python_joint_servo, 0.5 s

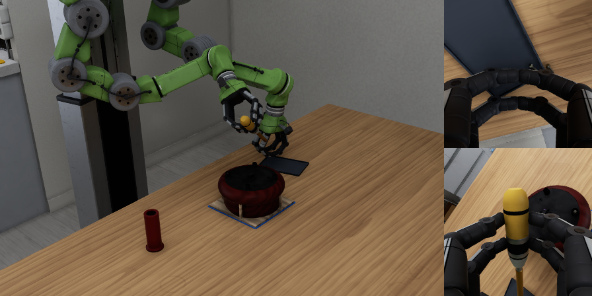R joints -53 -26 74 59 -16 -118 -119, 482 -6 222, 70 -44 -56, -72 -48 -51, 22, tips 18 -20 145, 18 18 144, -18 18 144, -18 -20 145. L joints -1 -25 88 21 39 -111 100, 451 173 36, -11 -6 -99, -44 -89 10, 0, tips 18 6 130, 18 -5 130, -18 -5 129, -18 5 130. Torso joints 721. Base. Camera 1258 -1321 883, -50 75 -43, 84 54 -4
right.servo_j([-0.925, -0.458, 1.292, 1.034, -0.279, -2.055, -2.074])
right.gripper.move(0.022)
right.move_thumb(0.018, -0.020, 0.145)
right.move_index(0.018, 0.018, 0.144)
right.move_middle(-0.018, 0.018, 0.144)
right.move_ring(-0.018, -0.020, 0.145)
left.servo_j([-0.026, -0.429, 1.541, 0.362, 0.688, -1.931, 1.751])
left.gripper.move(0.000)
left.move_thumb(0.018, 0.006, 0.130)
left.move_index(0.018, -0.005, 0.130)
left.move_middle(-0.018, -0.005, 0.129)
left.move_ring(-0.018, 0.005, 0.130)
torso.move(0.721)
base.move(0.000, 0.000, 0.000)

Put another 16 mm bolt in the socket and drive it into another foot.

right.servo_j([-0.900, -0.455, 1.296, 0.974, -0.602, -1.877, -2.410])
right.gripper.move(0.008)
right.move_thumb(0.018, 0.006, 0.132)
right.move_index(0.017, -0.018, 0.124)
right.move_middle(-0.019, -0.020, 0.122)
right.move_ring(-0.019, 0.020, 0.121)
left.servo_j([-0.018, -0.501, 1.569, 0.412, 0.753, -2.012, 2.544])
left.move_thumb(0.018, -0.003, 0.125)
left.move_index(0.018, 0.008, 0.122)
left.move_middle(-0.018, 0.007, 0.122)
left.move_ring(-0.018, -0.007, 0.123)
torso.move(0.718)
